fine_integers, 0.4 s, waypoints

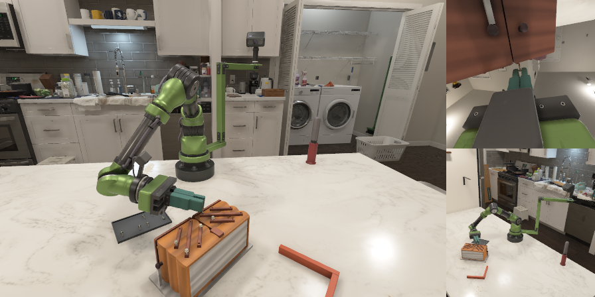R 326 -303 138, 88 46 -15, -47 88 -4, 6. Camera 634 -599 417, -59 74 -33, 78 62 0
32632,-30283,13794,-4488,16728,3239,587

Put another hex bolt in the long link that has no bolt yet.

32768,-30307,13614,-4485,16731,3230,0
